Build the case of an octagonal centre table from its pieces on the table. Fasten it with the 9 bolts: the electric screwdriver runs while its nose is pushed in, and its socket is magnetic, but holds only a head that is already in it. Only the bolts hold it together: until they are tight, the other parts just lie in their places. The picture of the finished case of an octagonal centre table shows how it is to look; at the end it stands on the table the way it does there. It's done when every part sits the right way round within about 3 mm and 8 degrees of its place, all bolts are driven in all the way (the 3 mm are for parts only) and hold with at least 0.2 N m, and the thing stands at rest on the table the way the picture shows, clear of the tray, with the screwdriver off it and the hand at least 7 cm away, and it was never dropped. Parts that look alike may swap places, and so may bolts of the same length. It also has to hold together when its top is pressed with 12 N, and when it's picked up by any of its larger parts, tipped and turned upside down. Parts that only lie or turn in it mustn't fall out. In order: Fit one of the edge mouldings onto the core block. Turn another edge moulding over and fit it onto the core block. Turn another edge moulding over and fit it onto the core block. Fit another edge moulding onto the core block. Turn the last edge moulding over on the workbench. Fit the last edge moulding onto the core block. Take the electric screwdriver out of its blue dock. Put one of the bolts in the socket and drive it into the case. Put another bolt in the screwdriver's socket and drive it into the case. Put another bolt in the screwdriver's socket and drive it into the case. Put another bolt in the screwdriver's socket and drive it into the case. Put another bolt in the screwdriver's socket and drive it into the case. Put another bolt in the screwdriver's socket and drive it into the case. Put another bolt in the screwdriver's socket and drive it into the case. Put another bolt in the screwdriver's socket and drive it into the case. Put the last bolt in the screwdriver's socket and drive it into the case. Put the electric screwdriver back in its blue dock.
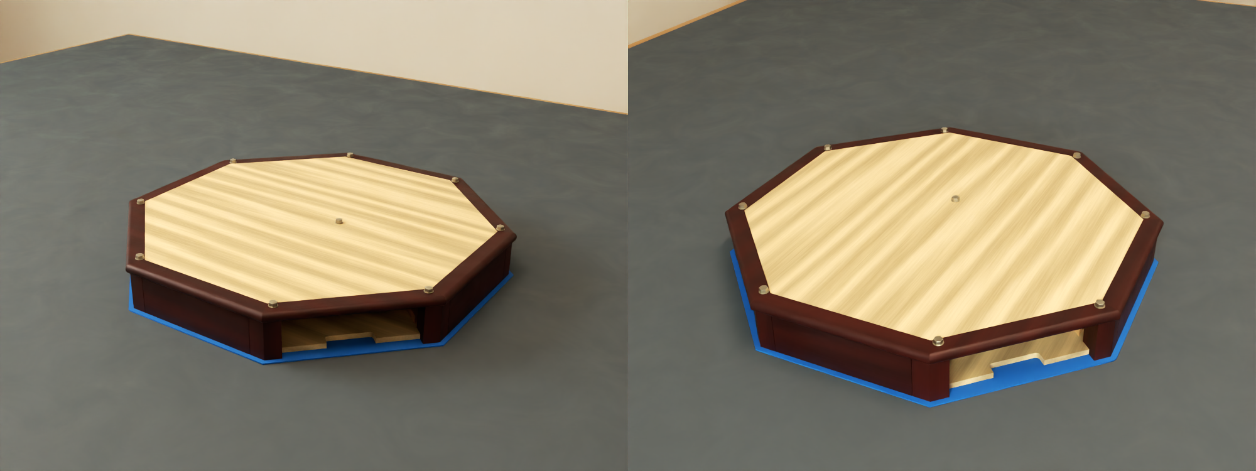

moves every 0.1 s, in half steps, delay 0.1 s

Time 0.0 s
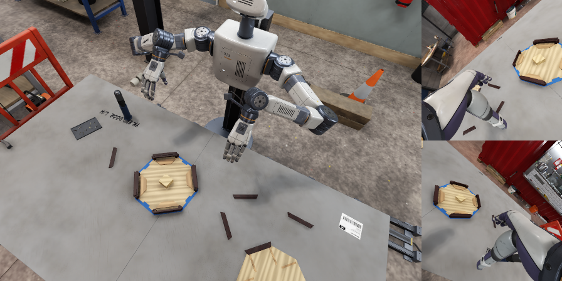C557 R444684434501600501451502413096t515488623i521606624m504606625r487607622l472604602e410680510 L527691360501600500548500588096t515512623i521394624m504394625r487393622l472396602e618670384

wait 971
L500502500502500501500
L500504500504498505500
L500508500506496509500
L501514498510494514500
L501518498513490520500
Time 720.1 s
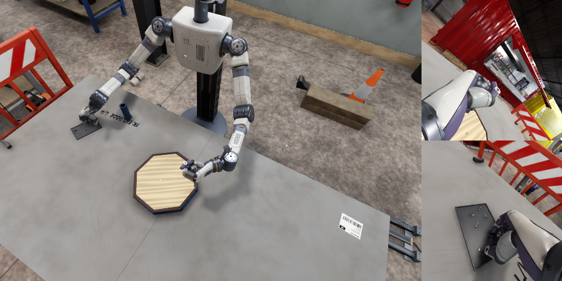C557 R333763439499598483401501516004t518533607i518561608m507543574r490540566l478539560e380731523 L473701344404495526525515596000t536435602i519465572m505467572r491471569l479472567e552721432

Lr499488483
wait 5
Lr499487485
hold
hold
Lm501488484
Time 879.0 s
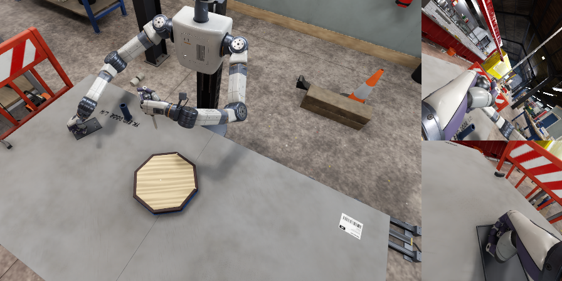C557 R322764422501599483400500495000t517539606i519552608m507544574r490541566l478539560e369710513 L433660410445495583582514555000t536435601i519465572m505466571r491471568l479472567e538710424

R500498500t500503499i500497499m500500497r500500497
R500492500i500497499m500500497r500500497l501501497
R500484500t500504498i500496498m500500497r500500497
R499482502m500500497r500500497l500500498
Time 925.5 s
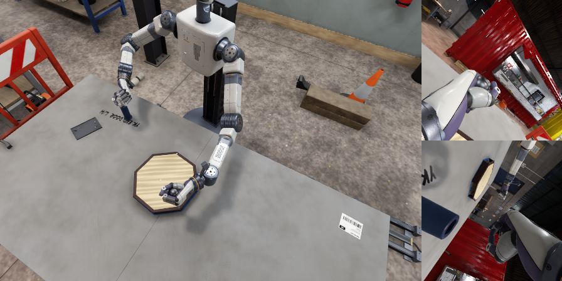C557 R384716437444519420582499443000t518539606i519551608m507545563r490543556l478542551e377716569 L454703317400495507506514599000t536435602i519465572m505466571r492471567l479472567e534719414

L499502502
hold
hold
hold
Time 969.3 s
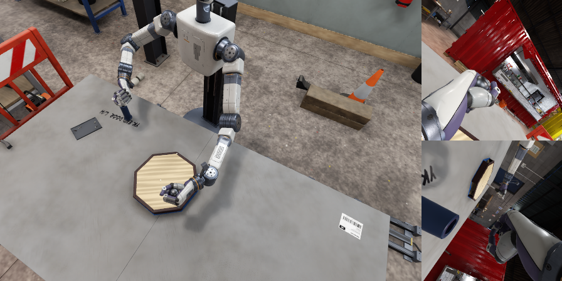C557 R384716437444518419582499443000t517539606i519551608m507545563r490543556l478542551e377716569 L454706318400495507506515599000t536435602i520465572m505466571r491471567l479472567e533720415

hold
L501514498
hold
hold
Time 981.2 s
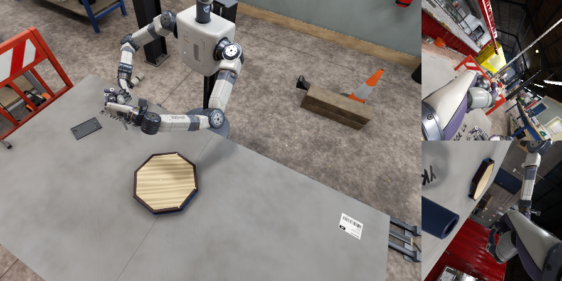C557 R384716437444519420582499443000t518539606i519551608m507545563r490543556l478542551e377716569 L401664410456494590589514544000t536437602i519465572m506466571r491471567l479472567e509709413

Ll498488479
Rt500504498
Lt499498499
hold
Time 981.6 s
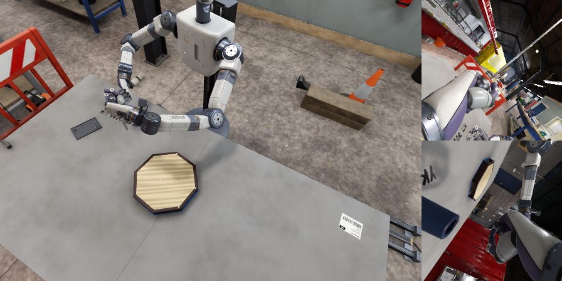C557 R384716437444519420582499443000t517539606i519551608m507545563r490543556l478542551e377716569 L401664410456494590589514544000t535436602i519465572m506466571r491471567l478472566e509709413

Li502492483
Ll500487479
Lt498498499l499487479
hold
hold
Lm499489485
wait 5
Lm500489485
hold
hold
hold
hold
Rt501504498 Li502492484
hold
hold
hold
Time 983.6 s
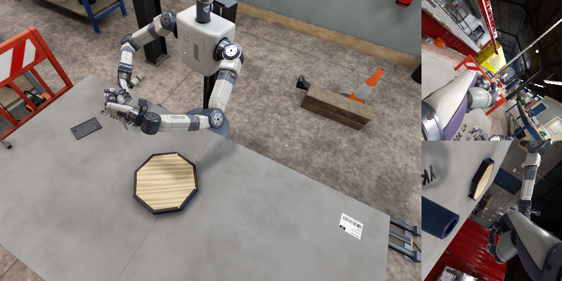C557 R384716437444519420582499443000t517539606i519551608m507545563r490543556l478542551e377716569 L401664410456494590589514544000t536436602i520465572m505466571r491471567l479472567e509709413

hold
Lm500489485
hold
Ll499487479
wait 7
Lm501489484
R502500501500504500500 L498494503499502502500
R503500499500512500500 L494480513
R502500497498520499500 L487468527498506499500e487480494
R501500498498526499500 L476460547498508499500
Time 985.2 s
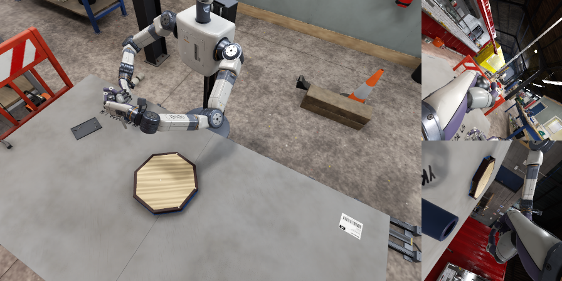C557 R384717437440519422579499439000t517539606i519551608m507545563r490543556l478542551e379719568 L400662412457494590589514543000t536436602i520465572m506466571r491471567l479472567e508709413

R500498500498524499500 L466464566498510499500m500489485r499487488
L459476581497510501500
L455490590497510501500
L453496594500512500500e461498520
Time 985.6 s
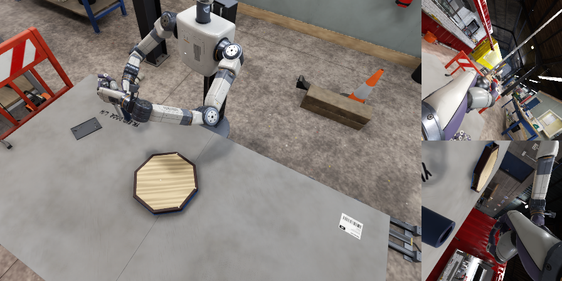C557 R384716437431518430571498429000t517539606i519551608m507545563r490543556l478542551e387730564 L393656425464495593592515537000t536436602i520465572m506466571r492471567l479472567e502706414

L453498594500512500500
R502500501 L455498590498510499500m499489484
L458508585497510501500
L462524576497510501500
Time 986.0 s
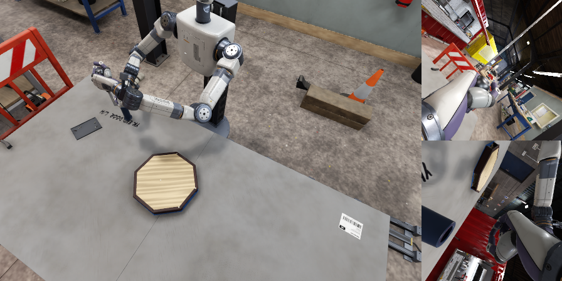C557 R384716437431518430571498429000t517539606i519551608m507545563r490543556l478542551e387730564 L384656443471494596594515529000t536436602i520465572m505466571r492471567l479472567e493706418

L470538557498508499500
L483540534
L493530514500502500500
L499518504
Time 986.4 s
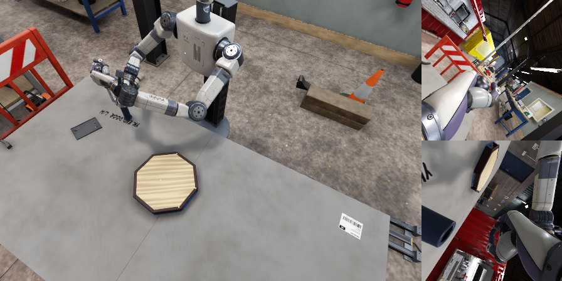C557 R384716437431518430571498429000t517539606i519551608m507545563r490543556l478542551e387730564 L379663454476494597596515525000t536436602i520465572m505466571r492471567l479472567e488709424

L502504501
hold
hold
hold
Lr498488488
Lm500489485
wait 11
Lr498487489
hold
hold
hold
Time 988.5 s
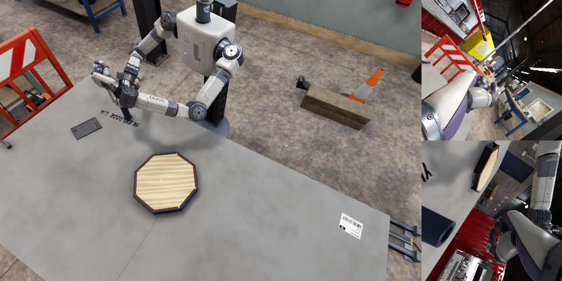C557 R384716437431518430571498429000t517539606i519551608m507545563r490543556l478542551e387730564 L379664454476494597596515524000t536436602i520465572m505466571r491471567l479472566e488711425

hold
hold
Lr499487488
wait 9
Ll498488479
hold
hold
hold
hold
Ll499487479
hold
hold
hold
hold
Li501492484
R499496497500498500500 Lm501489484
R497490493500494500500
R496486492500490500500
R495488497500490500500
R496494499500492500500
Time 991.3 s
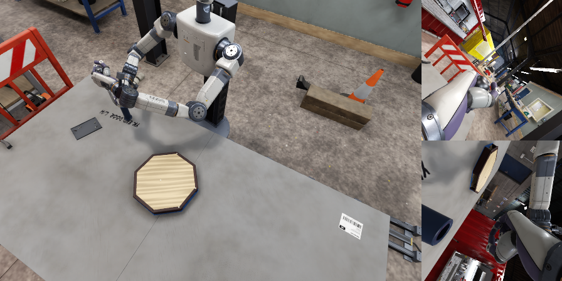C557 R383715436433518428573498432000t517539606i519551608m507545563r490543556l478542551e385727564 L380664454476494597596515525000t536436602i519465572m506466571r491471567l479472566e488711425

R499496502500494500500 Lm500489484
hold
Ll499487479
R501500498 Lr498488488
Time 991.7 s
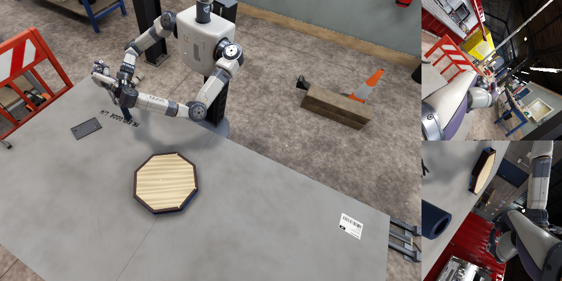C557 R383714436436518425576498435000t517539606i519551608m507545563r490543556l478542551e382724565 L379664454476494597596515525000t536436602i519465572m506466571r491471567l479472566e488711425

R504498498 Li502492484m499489485
R504498501
R505498503
R501498506
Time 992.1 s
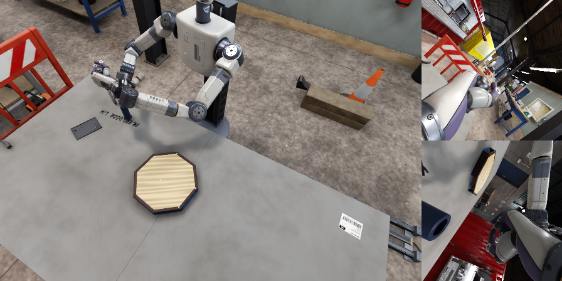C557 R383714436436519425576498435000t518539606i519551608m507545563r490543556l478542551e382724565 L379664454476494597596515524000t536436602i520465572m505466571r491471567l479472566e488711425

R498498503
R496498502500498500500
R497498498500494500500
R497500498500492500500
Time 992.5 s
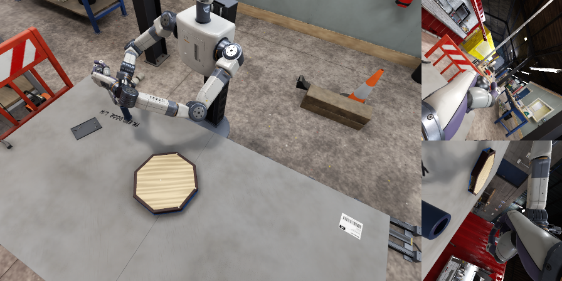C557 R383714436437518425576498435000t518539606i519551608m507545563r490543556l478542551e381723565 L379664454476494597596515525000t536436602i520465572m505466571r491471567l479472567e488711425

R498500496500490500500
R501500496500492500500
R503498499500492500500
R506498502500498500500 Lm500489484
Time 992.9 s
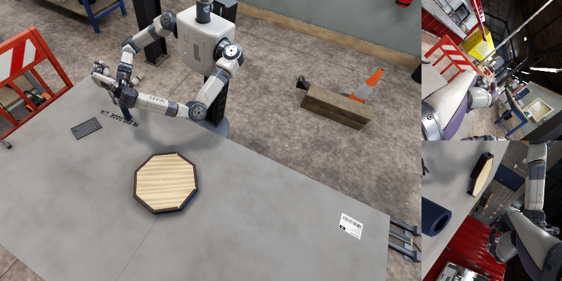C557 R383714435441518421580498440000t518539606i519551608m507545563r490543556l478542551e378718566 L379664454476494597596515524000t536436602i520465572m505466571r491471567l479472566e488711425

R505498503500504500500
R504500505500512500500 Lr499487489
R499498504500518500500
R496500502500520500500
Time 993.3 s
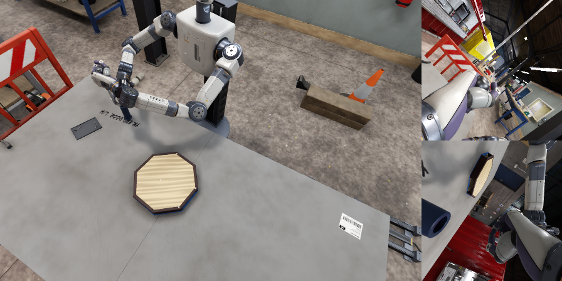C557 R383713436440519422579498438000t518539606i519551608m507545563r490543556l478542551e379720566 L380664454476494597596515525000t536436602i520465572m505466571r491471567l479472567e488710425

R495500497500518500500
R496500495500514500500
R501498496500506500500
R503498499500496500500
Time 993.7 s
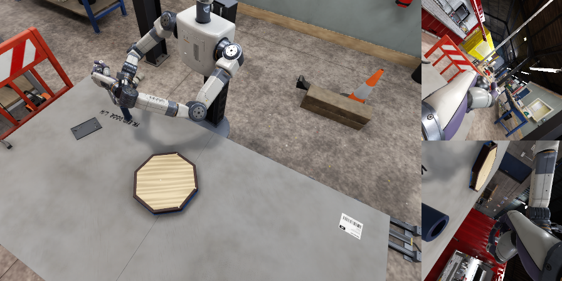C557 R382714436431519430571498430000t518539606i519551608m507545563r490543556l478542551e385728562 L379664454476494597596515524000t536437602i520465572m505466571r491471567l479472567e488711425

R502498501500486500500
R501500503500484500500
R499502502
R499504502
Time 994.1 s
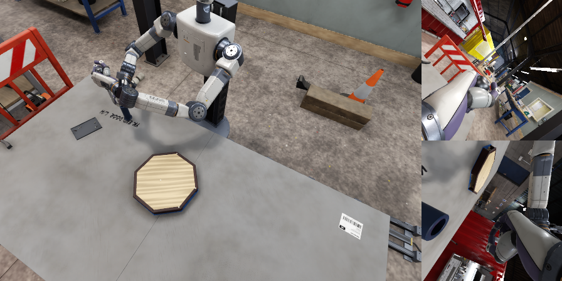C557 R383713436435519426575498434000t518539606i519551608m507545563r490543556l478542551e382724564 L380664454476494597596515524000t536437602i520465572m505466571r491471567l479472567e488711425

hold
Lm501489485
Lr498488488
hold
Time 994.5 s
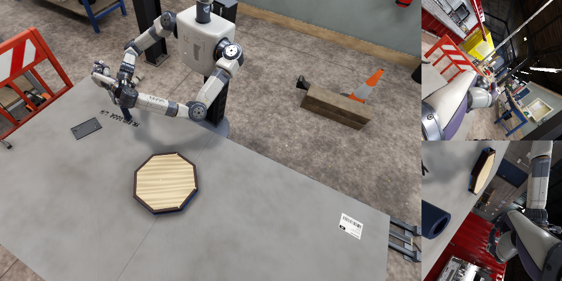C557 R383714436436519425576498435000t517539606i519551608m507545563r490543556l478542551e381723565 L380664454476494597596515524000t536437602i520465572m506466571r491471567l479472567e488711425

hold
Lm500489485
hold
hold
hold
hold
hold
Lm499489485
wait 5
Lr499487489
hold
Lm500489485
hold
hold
hold
hold
Rt501504498
hold
hold
hold
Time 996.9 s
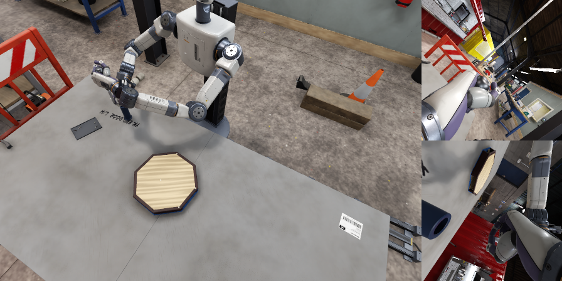C557 R383714436436519425576498435000t517539606i519551608m507545563r490543556l478542551e381723565 L380664454476494597596515524000t536437602i520465572m505466571r491471567l479472566e488711425

hold
Ll498488479
hold
hold
hold
Lr498488488
hold
hold
hold
Lm501489485l499487479
hold
hold
hold
Ll499487479
Lm500489485
hold
hold
hold
hold
Lm499489485
Lr499487489
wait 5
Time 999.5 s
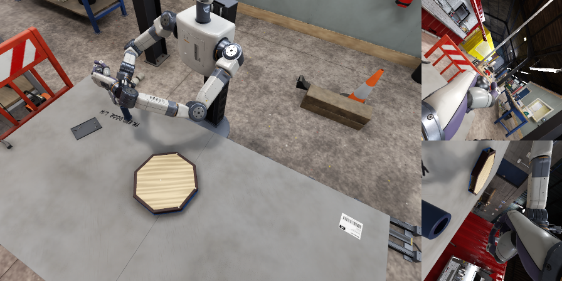C557 R383714436436519425576498435000t517539606i519551608m507545563r490543556l478542551e381723565 L380664454476494597596515524000t536437602i520465572m505466571r491471567l479472566e488711425

hold
hold
hold
Lm500489485
hold
hold
hold
hold
hold
Lr498488488
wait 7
Lm501489484
hold
hold
hold
hold
Lm500489485
hold
Lr499487489
hold
hold
hold
Lm499489485
R500502500i501496498
Rt500502499i500498499
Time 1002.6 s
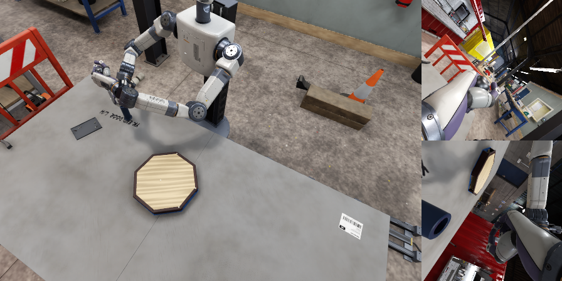C557 R383714436436519425576498435000t517539606i519551608m507545563r490543556l478542551e381723565 L380664454476494597596515524000t536437602i520465572m506466571r491471567l479472566e488711425

Rt500499500i500501500
Rt500497500i500503500
Rt500495500i499505500
Rt500493501i499509500m500499504r500498502l500499501
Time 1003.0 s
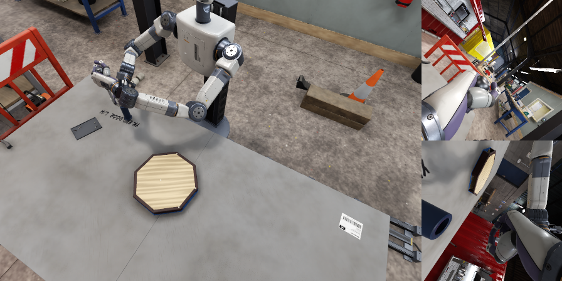C557 R383714436436519425576498435000t517538606i519552608m507545563r490543556l478542551e381723565 L380664454476494597596515524000t536437602i520465572m505466571r491471567l479472566e488711425

Rt500496500m500498507r500498506l501498505
Rt500499500m499498507r500499505l500499504
Rm499500506r500500503l501498504
R510496511m500500504r500501504l501498503 Lm500489485
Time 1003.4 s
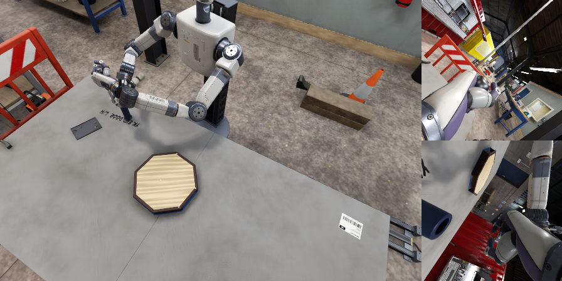C557 R383714436436519425576498435005t517532606i518561608m507543569r490541560l478540555e382723565 L380664454476494597596515524000t536437602i520465572m505466571r491471567l479472566e488711425

R521492526l501499503
R533490541504500498500m500500502r500500502 Lr498488488
R536490547506502494500r500500502l500500501
R524496540516504487500l500500501e501494517 L506502487497496501500
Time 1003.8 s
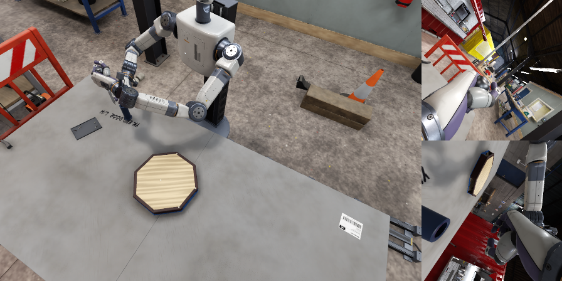C557 R386713440437520425576498435004t517533606i518562608m507543573r490541564l479539558e382724568 L379664454476494597596515524000t536437602i520465572m505466571r491471567l479472566e488711425

R505506522523504479500r500499501l500500501 L514510468498492499500i502492484
R487512506529506474500r500499501 L525520440498484499500e543514478
R479516496530508472500 L535530420498478499500
R477514492529510471500 L541532408497474501500
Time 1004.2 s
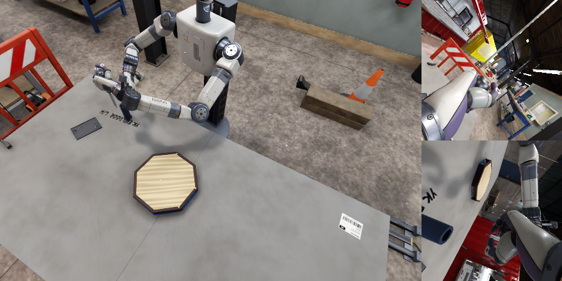C557 R388714446438538431574498433005t517533606i518562608m506543574r490540566l479539559e381721569 L382666448471494595594515530000t536437602i520465572m505466571r491471567l479472566e492712423

R477512492526514472500 L546534404500474500500e569522478
R477512495525518473500 L546534404500474500500
R478512493522522474500i500499500 L549534403498472499500
R481512492519526474500 L545534405498472499500
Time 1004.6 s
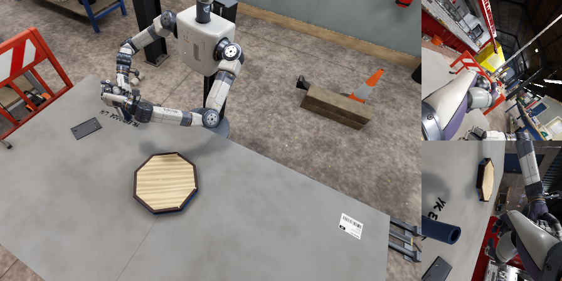C557 R383718445442561446567497426005t517533606i518562608m506543574r490540566l479539559e378718562 L389673429454494589587515546000t536437602i520465572m505466571r491471567l479472566e505717419

R482512491516528475500 L544534407498472499500
R483512493515530477500 L543536409498474499500
R483510493514532475500 L541536408498474499500e547512497
R483510493513532477500 L539544408500472500500
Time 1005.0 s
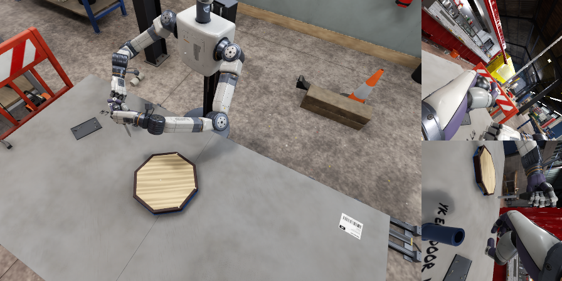C557 R380721444446576465551497414004t517533606i518561608m506543574r490540566l479539559e378718554 L397681409438495578577515562000t536437602i520465572m505466571r491471567l479472566e516721418

R483510493511532476500t500501500 L535556413500472500500r499487489
R483512493509532475500 L531566427498474499500
R483512493509532475500 L525566440498476499500
R480512494508532477500 L518558462498482499500m501489485
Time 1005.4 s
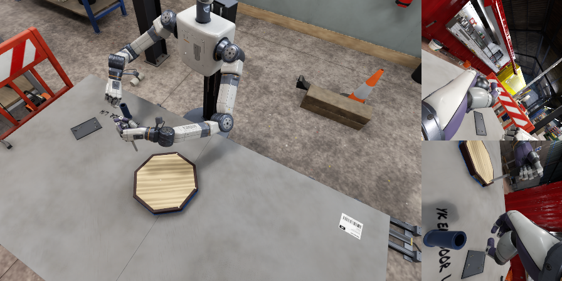C557 R377724443454587482531497405004t517533606i518561608m506543574r490540566l479539559e379719547 L404691391425494566564515575000t536437602i520465572m505466571r491471567l479472566e523725420

R480512494506532476500 L509548482e509520515
R480512494503532473500 L503528495
R482512495501532472500i500499500 L499512502
R481512497500532474500t500501499i500498499m500500499r500500499 Lm500489485
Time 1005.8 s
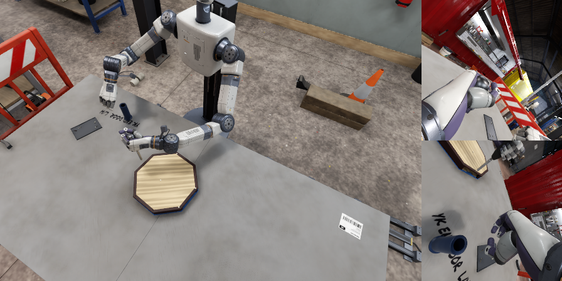C557 R373727442467594495509498400003t517534606i518561608m506543574r490540566l479539559e380720541 L406701385420495559558515580000t536437602i520465572m506466571r491471567l479472566e525730423

R481512497500532474500t500500501i500499500m500501500r500500499
R479512496499532476500t500500501r500500501
R479514496496532476500m500500501r500500501
R481514497495532478500 Ll498488480
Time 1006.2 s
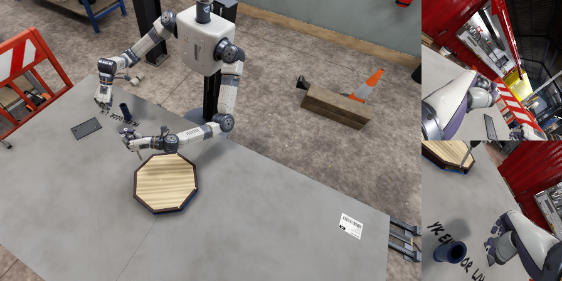C557 R370729441485599500486498401003t517534606i518560608m506544574r490540566l479539559e382721538 L406701386420495559558515580000t536437602i520465572m506466571r491471567l479472566e524730423

R479514498497534479500 Lm499489485
R479514498497536479500 Lr498488488
R481516497495536482500
R479516498494536484500 Ll499487480
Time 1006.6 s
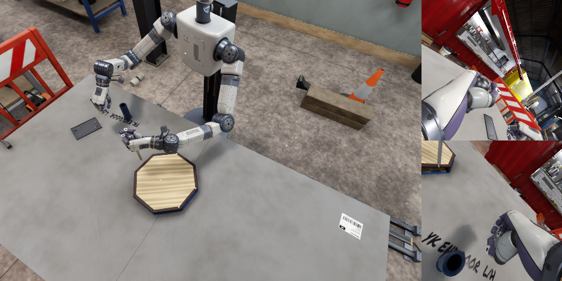C557 R366732441500600500464500407003t517534607i518560608m506543574r490540566l479539559e384723537 L406701386420495559558515580000t536437602i520465572m505466571r491471567l479472566e524730423

R478516497493538486500
R478514497493540488500 Ll500487480
R481516497494540491500 Ll499487480
R479516498494538491500
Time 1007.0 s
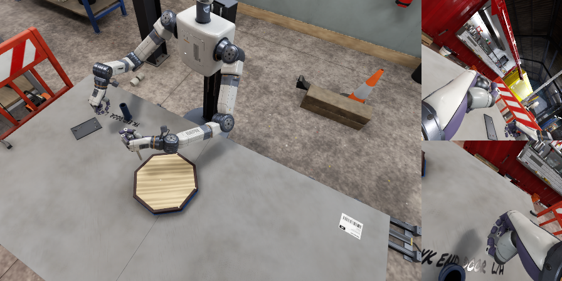C557 R362735440510599494441501420003t517534607i518560608m506543574r490540566l479539559e387726536 L406701386420495559558515580000t536437602i520465572m505466571r491471567l479472566e524730423

R481518500494538494500
R482518498496540495500
R482520498496542495500t500501500i500499500
R481518497497542498500
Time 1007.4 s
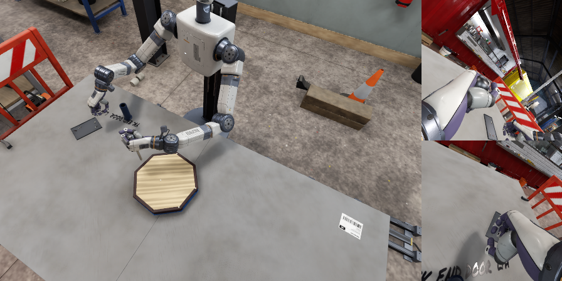C557 R358739439512598487421502438003t517534607i518560608m506543574r490540566l479539559e390729534 L406701386420495559558515580000t536437602i520465572m505466571r491471567l479472566e524730423

R481518497498540499500 Lm500489485
R481516497498540499500
R481518497500542500500
R482518498499542502500
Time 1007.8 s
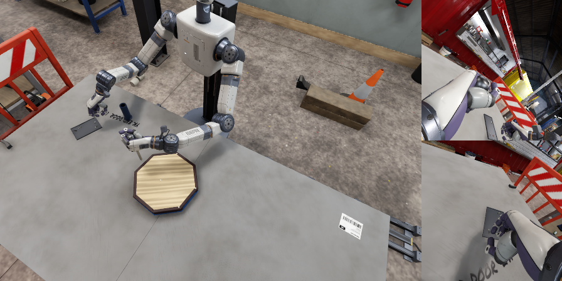C557 R354743439510598482407503463001t517535607i518559608m506543574r490540566l479539559e393730530 L406701386420495559558515580000t536437602i520465572m505466571r491471567l479472566e524730423

R483518496500542500500
R485518497500540500500
R483518496502542501500
R486520496502540501500e503486473 Lr499487489
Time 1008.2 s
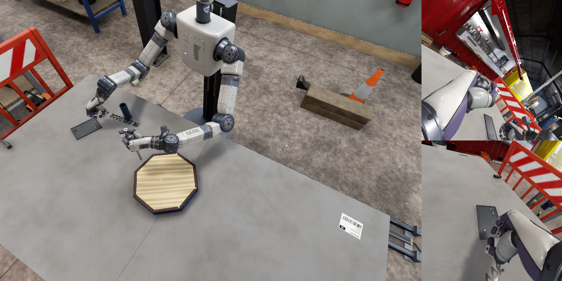C557 R351746438504598479400503491001t517535607i518559608m506543574r490540566l479539559e397731525 L406701386420495559558515580000t536437602i520465572m505466571r491471567l479472566e524730423

R486522496500542500500e495478475
R485522497500542500500
R487522498500542500500
R488522497502540501500
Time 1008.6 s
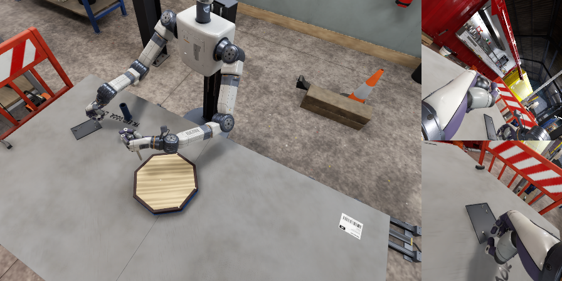C557 R347751437498598479402503519001t517535607i518559608m506543574r490540566l479539559e397727519 L406701386420495559558515580000t536437602i520465572m505466571r491471567l479472567e524730423

R485522497502540501500
R485526497500540500500 Ll498488479
R484532499500540500500
R488538500500532500500
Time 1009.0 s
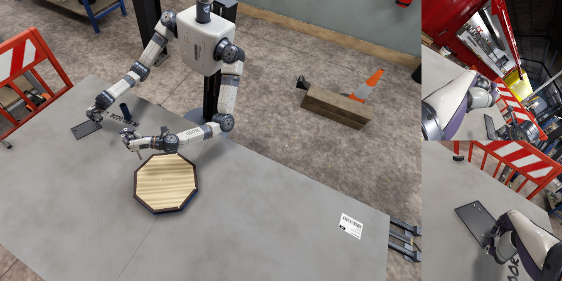C557 R344755436493598481411502546001t517535607i518559608m506543574r490540566l479539559e401724511 L406701386420495559558515580000t536437602i520465572m505466571r491471567l479472566e524730423

R494538498499520502500
R498530499
hold
R500502500500500500500 Lr498488488
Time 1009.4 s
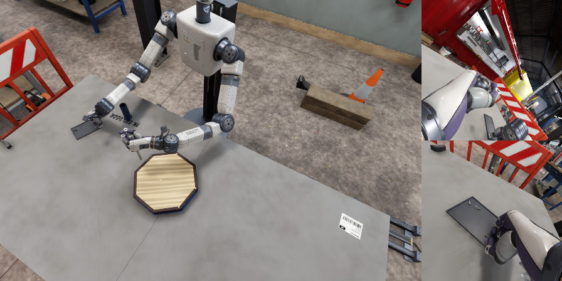C557 R343763436489598482420502559001t517535607i518559608m506543574r490540566l479539559e403721506 L406701385420495559558515580000t536437602i520465572m505466571r491471567l479472566e524730423

Ll499487479
R500500500 Li501492484
Ll500487479
Ll499487479
hold
Lr498487489
Li502492484
Lm501489485
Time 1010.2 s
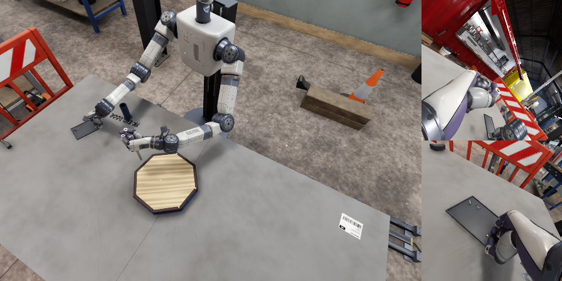C557 R343763436489598482420502559001t517535607i518559608m506543574r490540566l479539559e403721505 L406701386420495559558515580000t536437602i520465572m506466571r491471567l479472566e524730423

hold
hold
hold
Lm500489485
hold
hold
Lr499487488
hold
hold
Lm499489485
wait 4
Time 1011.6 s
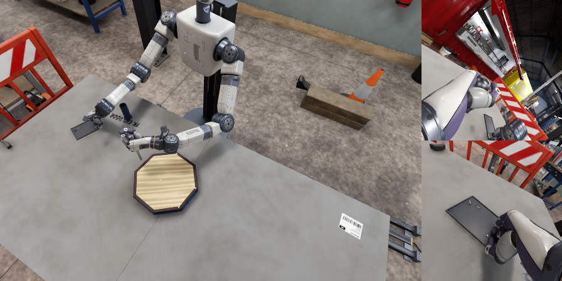C557 R343763436489598482420502559001t517535607i518559608m506543574r490540566l479539559e403721505 L406701386420495559558515580000t536437602i520465572m505466571r491471567l479472566e524730423

hold
hold
hold
Lm500489485
hold
Ll498488480
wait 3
